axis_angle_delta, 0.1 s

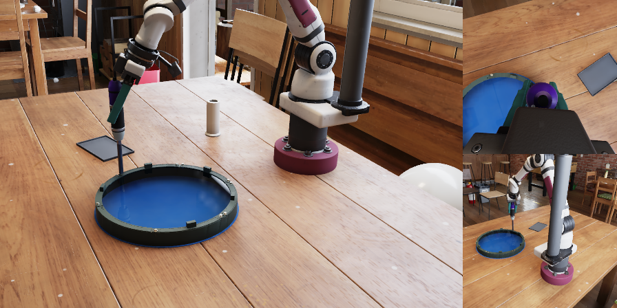R 493 -69 183, 40 -18 -90, -40 -92 1, 30. Camera 787 1018 585, -44 -80 -41, -88 47 3

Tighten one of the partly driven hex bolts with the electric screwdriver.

position: 0.0 0.0 -0.2; rotation: -0.38 -0.86 -0.34 0.3; gripper: 0.0
